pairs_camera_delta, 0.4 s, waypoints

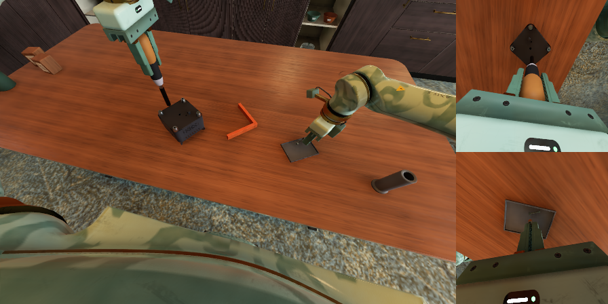R 272 -40 520, -8 48 87, 73 -56 38, 3. L -189 -215 375, -1 49 87, -24 84 -48, 34. Base. Head 14 60. Camera 481, 0 -50 -87

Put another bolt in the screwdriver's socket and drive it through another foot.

R: position x=-96 y=-21 z=-21 rotation rx=+13.4 ry=-24.6 rz=+5.5 grip=-3 | L: position x=+91 y=+13 z=-22 rotation rx=-0.1 ry=+0.1 rz=-0.1 grip=-34 | base forward=+0 left=+0 turn_left=+0.0
